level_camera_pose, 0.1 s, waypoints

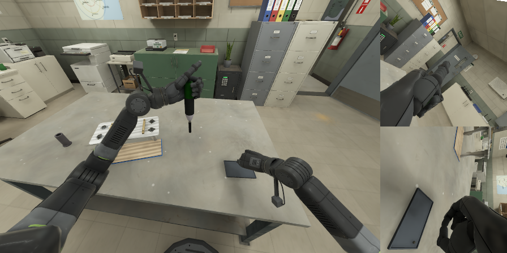R 265 520 338, 31 76 57, -92 8 39, 0, tips 18 41 106, 19 54 107, 6 44 68, -10 41 61, -21 40 55. L 56 167 387, 96 -3 -28, -27 11 -96, 0, tips 65 -95 80, 22 -36 70, 5 -37 74, -11 -34 73, -29 -44 76. Base. Head 7 38. Camera 1376, 0 65 76, 100 1 0
R566630334531576557408508539000t500500500i500500500m500500500r500500500l500500500 L514542347596497472473511404000t500500500i500500500m500500500r500500500l500500500 B500500500 E500500

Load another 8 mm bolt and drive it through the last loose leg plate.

R564627334555561557423511563001t500501499i500498499l501500499 L533542341596498473473511404001t499500500i500499495m500498495r500499497l500500498 E502500
